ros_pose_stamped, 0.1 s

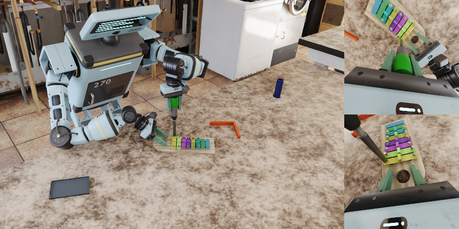R 528 40 27, 51 58 -63, 76 -66 0, 48. L 524 93 184, 0 5 -100, -26 -97 -5, 38. Base. Camera 1486 -697 915, -66 54 -53, 62 79 3
right_pose: {position: {x: 0.5278, y: 0.0398, z: 0.0270}, orientation: {x: -0.822, y: -0.375, z: -0.390, w: 0.178}}
right_gripper: {position: 0.0476}
left_pose: {position: {x: 0.5236, y: 0.0929, z: 0.1836}, orientation: {x: -0.991, y: 0.129, z: 0.001, w: 0.023}}
left_gripper: {position: 0.0376}
base: {forward: 0.0000, left: 0.0000, turn_left: 0.000}

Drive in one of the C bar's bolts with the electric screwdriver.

right_pose: {position: {x: 0.5278, y: 0.0398, z: 0.0221}, orientation: {x: -0.824, y: -0.376, z: -0.386, w: 0.175}}
left_pose: {position: {x: 0.5253, y: 0.0983, z: 0.1812}, orientation: {x: -0.992, y: 0.129, z: 0.003, w: 0.007}}
left_gripper: {position: 0.0276}
base: {forward: 0.0000, left: 0.0002, turn_left: 0.000}
